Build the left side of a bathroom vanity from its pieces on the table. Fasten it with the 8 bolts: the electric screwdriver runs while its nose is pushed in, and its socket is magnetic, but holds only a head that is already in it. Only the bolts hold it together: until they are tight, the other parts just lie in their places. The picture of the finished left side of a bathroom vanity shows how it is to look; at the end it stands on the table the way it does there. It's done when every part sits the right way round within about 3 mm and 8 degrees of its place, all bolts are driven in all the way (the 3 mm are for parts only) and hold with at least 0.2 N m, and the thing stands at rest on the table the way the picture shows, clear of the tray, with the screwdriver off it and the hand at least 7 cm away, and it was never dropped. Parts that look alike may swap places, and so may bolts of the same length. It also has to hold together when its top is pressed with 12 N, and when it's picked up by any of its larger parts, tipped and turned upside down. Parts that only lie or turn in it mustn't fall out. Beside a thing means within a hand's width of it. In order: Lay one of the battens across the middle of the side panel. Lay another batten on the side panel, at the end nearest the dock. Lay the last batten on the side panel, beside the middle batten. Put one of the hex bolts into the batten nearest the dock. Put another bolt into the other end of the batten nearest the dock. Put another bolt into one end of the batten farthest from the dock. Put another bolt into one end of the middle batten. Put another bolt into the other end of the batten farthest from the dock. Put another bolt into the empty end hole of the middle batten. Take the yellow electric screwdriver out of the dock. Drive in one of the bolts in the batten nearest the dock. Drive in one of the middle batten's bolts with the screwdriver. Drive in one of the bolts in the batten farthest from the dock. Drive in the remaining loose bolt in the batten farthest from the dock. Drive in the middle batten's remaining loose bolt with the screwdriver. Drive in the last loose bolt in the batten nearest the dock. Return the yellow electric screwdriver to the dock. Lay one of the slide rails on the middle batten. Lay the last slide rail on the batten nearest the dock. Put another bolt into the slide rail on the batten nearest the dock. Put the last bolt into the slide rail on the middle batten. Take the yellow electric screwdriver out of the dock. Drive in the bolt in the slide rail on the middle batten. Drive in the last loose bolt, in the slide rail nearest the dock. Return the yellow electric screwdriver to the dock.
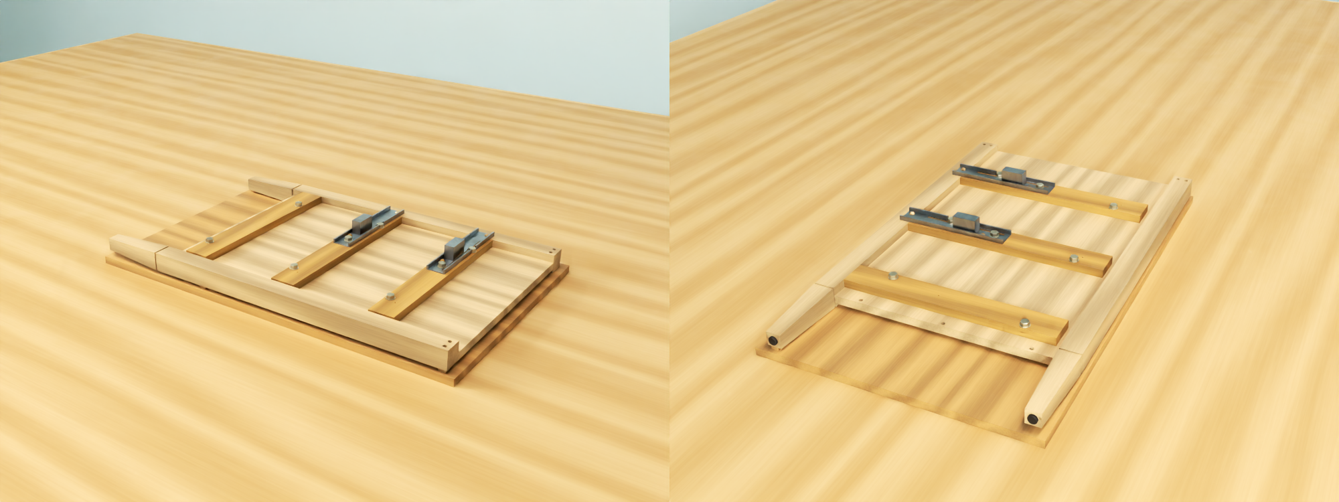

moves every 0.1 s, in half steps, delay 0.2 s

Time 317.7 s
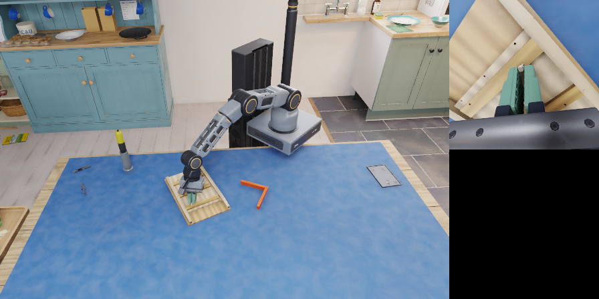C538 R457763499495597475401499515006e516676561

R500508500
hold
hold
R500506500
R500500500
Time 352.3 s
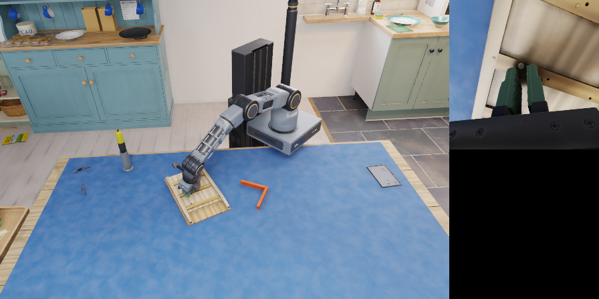C538 R451763512478596515556500583011e517681558

hold
hold
hold
hold
hold
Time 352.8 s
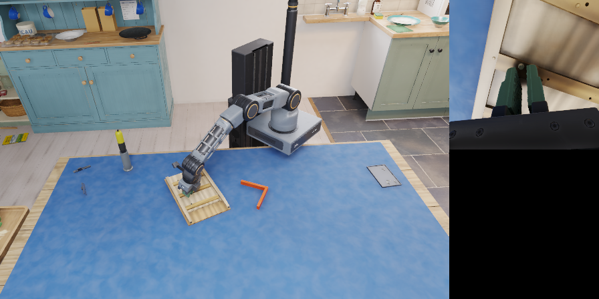C538 R451763512478596515556500583011e517681558

hold
hold
hold
hold
hold
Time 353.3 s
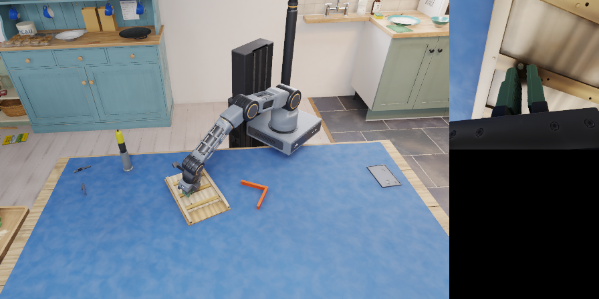C538 R451763512478596515556500583011e517681558

hold
hold
hold
hold
hold
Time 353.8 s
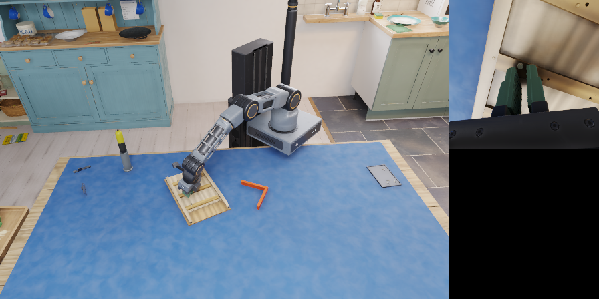C538 R451763512478596515556500583011e517681558

hold
hold
hold
hold
hold
